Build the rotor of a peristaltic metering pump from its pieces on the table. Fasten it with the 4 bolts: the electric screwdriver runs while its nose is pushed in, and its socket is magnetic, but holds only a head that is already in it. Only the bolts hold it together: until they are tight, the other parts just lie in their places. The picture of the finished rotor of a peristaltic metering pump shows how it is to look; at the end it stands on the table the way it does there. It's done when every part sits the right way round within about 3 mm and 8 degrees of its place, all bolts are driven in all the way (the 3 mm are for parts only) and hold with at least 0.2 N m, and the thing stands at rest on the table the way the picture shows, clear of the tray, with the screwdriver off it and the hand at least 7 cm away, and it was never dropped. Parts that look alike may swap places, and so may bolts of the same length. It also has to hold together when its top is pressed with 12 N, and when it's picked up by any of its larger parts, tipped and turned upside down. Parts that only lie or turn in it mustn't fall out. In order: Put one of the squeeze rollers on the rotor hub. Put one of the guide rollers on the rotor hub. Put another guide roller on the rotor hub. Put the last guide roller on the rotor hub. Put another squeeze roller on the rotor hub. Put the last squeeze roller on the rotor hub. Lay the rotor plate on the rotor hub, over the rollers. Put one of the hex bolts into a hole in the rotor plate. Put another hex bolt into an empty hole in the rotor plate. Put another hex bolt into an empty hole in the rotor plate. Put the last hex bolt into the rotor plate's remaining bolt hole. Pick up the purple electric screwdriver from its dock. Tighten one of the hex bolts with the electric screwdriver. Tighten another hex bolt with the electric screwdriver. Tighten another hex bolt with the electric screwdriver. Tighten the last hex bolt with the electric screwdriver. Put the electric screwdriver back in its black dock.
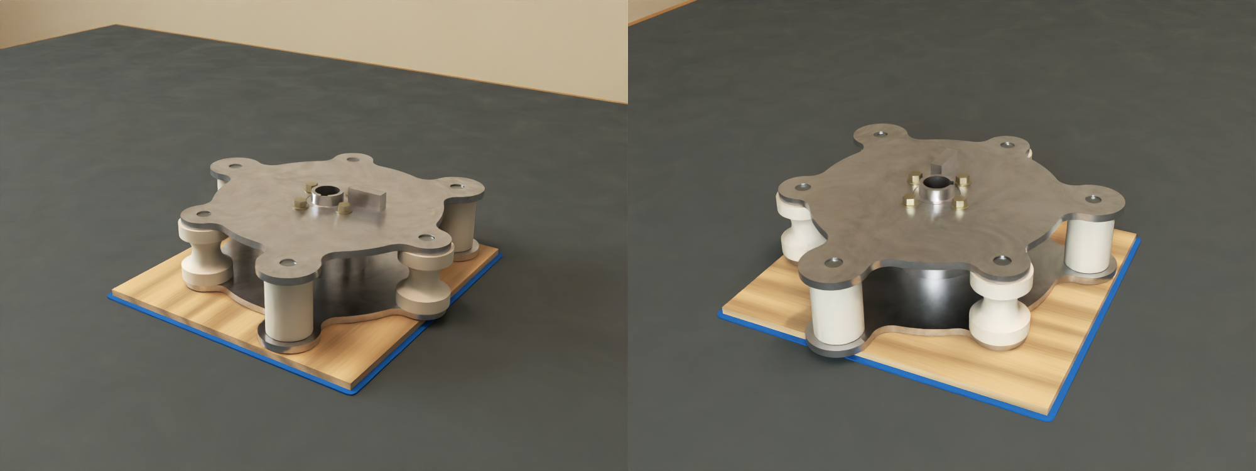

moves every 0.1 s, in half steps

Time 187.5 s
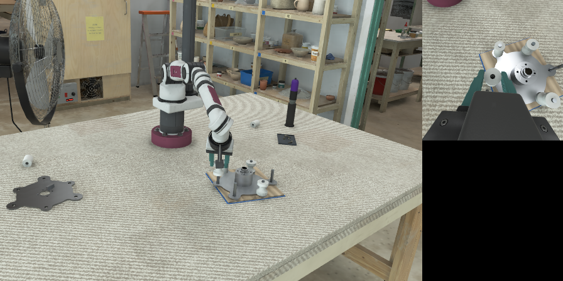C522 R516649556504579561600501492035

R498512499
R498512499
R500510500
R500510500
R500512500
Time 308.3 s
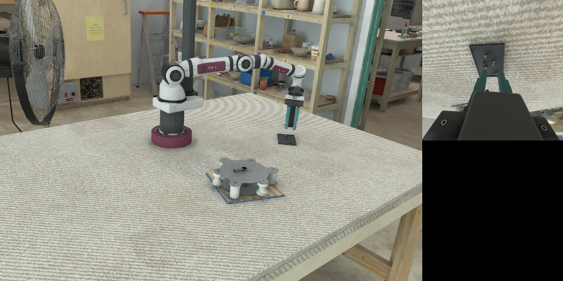C522 R597655669488590458597501476023

hold
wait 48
R500504500500500500503
R501508498
R499516497500500500492
R500524496
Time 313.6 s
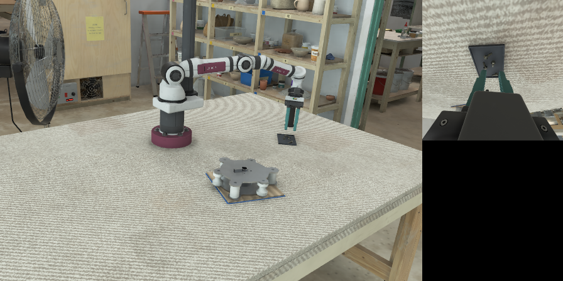C522 R597657669488590458597502476024

R500530496500498500492
R500530496
R499526497
R501520498
R500514500
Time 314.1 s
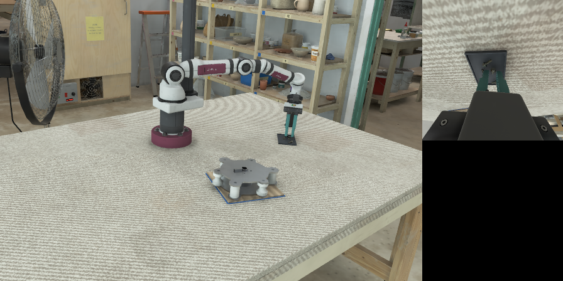C522 R597663668488590458597502477016

R500510500
R500506500
hold
hold
R500500500500500500491
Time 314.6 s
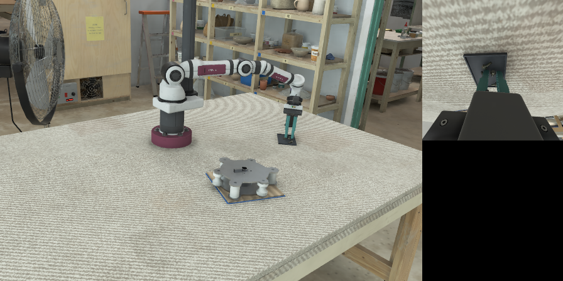C522 R597665668489590458597502477016

hold
hold
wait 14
R500498500
R500492500
R501482498
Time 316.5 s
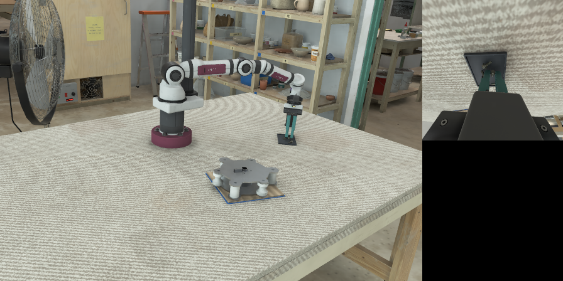C522 R597664668489590458597502477011

R500474494501502498500
R499470485500508494500
R500468472499514491500
R499474459498520489500
R498482450496526483500
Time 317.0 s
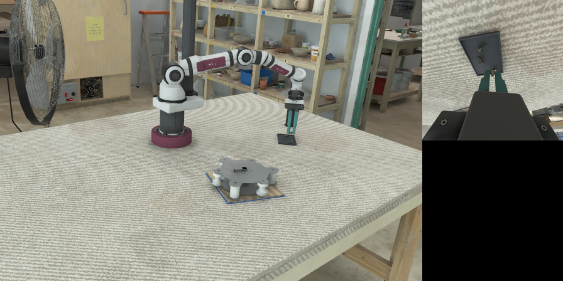C522 R597658662491591459595495468011

R496488445497530480500
R495492440497530480500
R494494438497530480500
R493494440497530480500
R491494441497532480500
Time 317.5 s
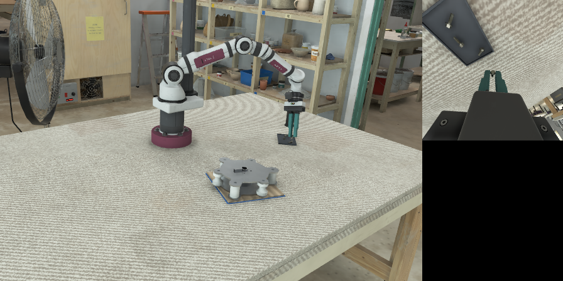C522 R596655645498591459578476442011

R489494440495532479500
R486494441495530479500
R486494441497530480500
R484494440497530480500
R484494442497530480500
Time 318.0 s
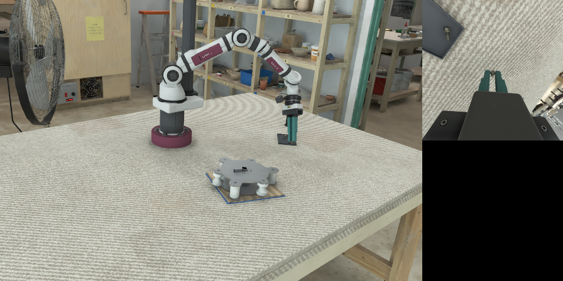C522 R593654631503590457555463425011

R483492444497530480500
R481492443497532480500
R479492445495532479500
R476492446495530479500
R474494445497530480500
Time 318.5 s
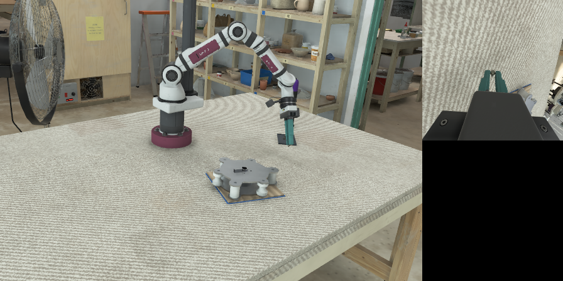C522 R587652614509588453521452415011

R475494448497530480500
R475492449495530479500
R471492448496530477500
R471492448496530477500
R470494450498530478500
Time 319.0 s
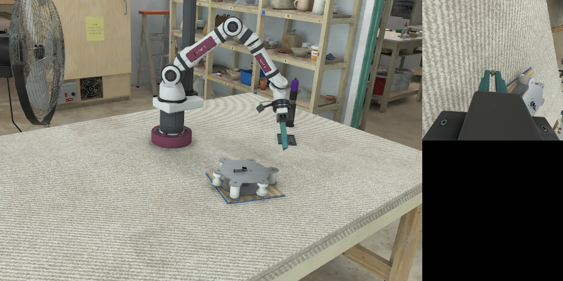C522 R579650600513584448487450415011

R470492450496530477500
R468492451495530479500
R467494453495530479500
R464494454496530477500
R463494456496530477500
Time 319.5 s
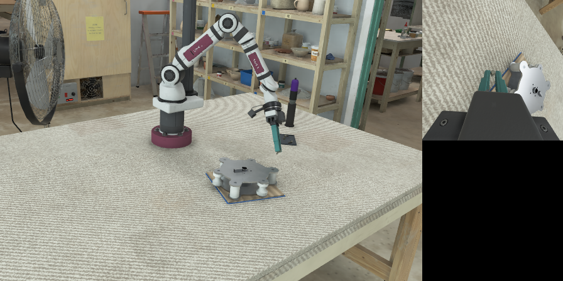C522 R570648588516580442455454424011

R463492456496530477500
R463492456496530477500
R461492457495530474500
R460492459495528474500
R458492460494528476500
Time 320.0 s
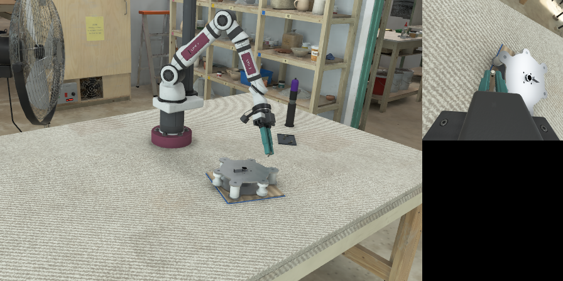C522 R560646576517574435427465441011

R457492462496528477500
R457492462495528474500
R456492464495528474500
R454492465495528474500
R453494467495528474500
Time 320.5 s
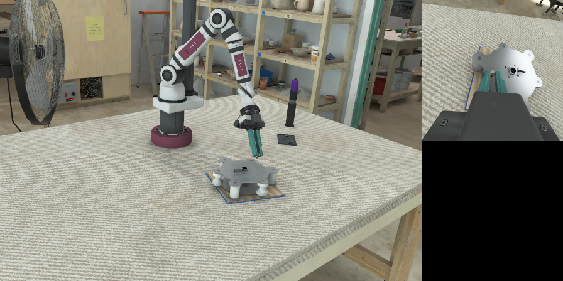C522 R549644567516569429410480460011

R452494469492528476500
R455496472493524478500
R462502477495520481500
R473510485497516486500
R482516491497510490500
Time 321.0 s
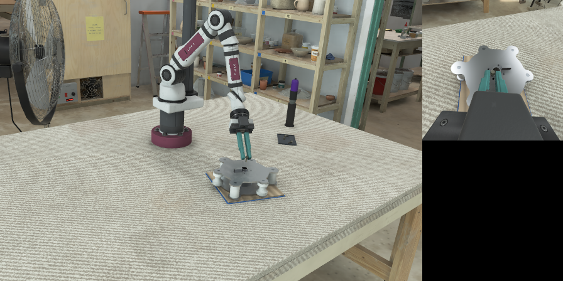C522 R539645560514562423402497481011

R491518495
R496514499
R500508500
hold
hold
hold
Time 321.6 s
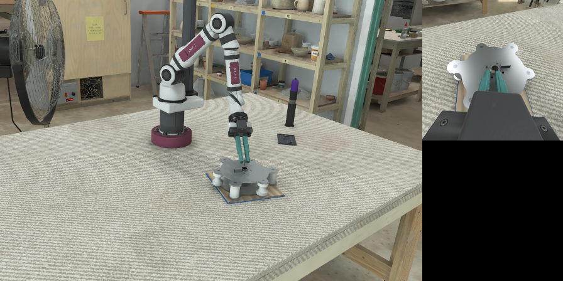C522 R538647560514561422402498481011

R500500500500502500500
hold
hold
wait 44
R500504500
R500508500
